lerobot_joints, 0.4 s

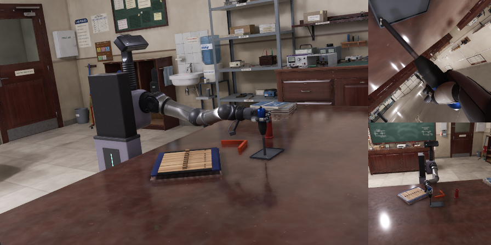R joints 8 71 -51 49 18 44 31, -80 -885 175, -50 -86 -9, 86 -50 -2, 0, tips 12 50 97, 17 40 99, 4 30 99, -9 38 95. Torso joints 605. Base. Camera -1496 -1586 526, 76 61 -20, 60 -79 -11
{"j1.pos": 8.3, "j2.pos": 71.2, "j3.pos": -51.4, "j4.pos": 49.3, "j5.pos": 18.4, "j6.pos": 44.1, "j7.pos": 31.2, "grip.pos": 0, "thumb_x.pos": 12.1, "thumb_y.pos": 50.1, "thumb_z.pos": 96.8, "index_x.pos": 17.4, "index_y.pos": 39.8, "index_z.pos": 98.9, "middle_x.pos": 4.3, "middle_y.pos": 30.0, "middle_z.pos": 99.2, "ring_x.pos": -9.0, "ring_y.pos": 38.4, "ring_z.pos": 95.1, "t1.pos": 605.5, "forward.pos": 0.0, "left.pos": 0.0, "turn_left.pos": 0.0}

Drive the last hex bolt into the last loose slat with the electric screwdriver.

{"j1.pos": 6.7, "j2.pos": 72.6, "j3.pos": -45.8, "j4.pos": 45.9, "j5.pos": 18.8, "j6.pos": 42.6, "j7.pos": 27.0, "grip.pos": 0, "thumb_x.pos": 20.5, "thumb_y.pos": 61.2, "thumb_z.pos": 91.6, "index_x.pos": 16.7, "index_y.pos": 37.5, "index_z.pos": 98.9, "middle_x.pos": 4.3, "middle_y.pos": 27.7, "middle_z.pos": 97.9, "ring_x.pos": -8.9, "ring_y.pos": 38.0, "ring_z.pos": 94.9, "t1.pos": 605.6, "forward.pos": -0.1, "left.pos": 0.0, "turn_left.pos": 0.0}
